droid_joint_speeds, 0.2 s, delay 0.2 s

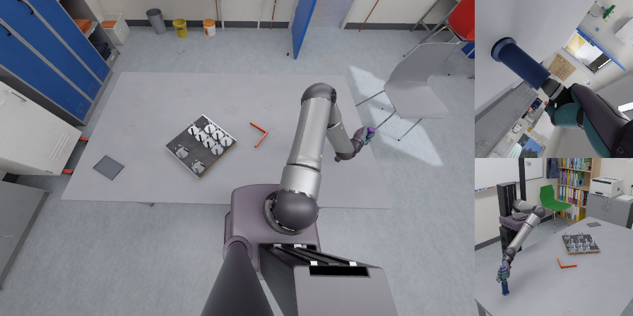R joints 17 80 -43 95 16 -57 -55, 440 -538 147, -2 -100 -9, 99 -1 -14, 0, tips 35 65 102, 20 39 66, 5 37 66, -9 33 62, -22 32 59. Torso joints 738. Base. Camera 3 153 840, 41 1 -91, 1 -100 0

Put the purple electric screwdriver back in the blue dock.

[0.00, 0.00, 0.00, 0.00, 0.00, 0.00, 0.00, 1.00, 0.000, 0.000, 0.000, 0.000, 0.000, 0.000, 0.004, 0.000, 0.005, 0.000, 0.000, 0.000, 0.003, 0.000, -0.009, 0.000, 0.000, 0.000, 0.00]
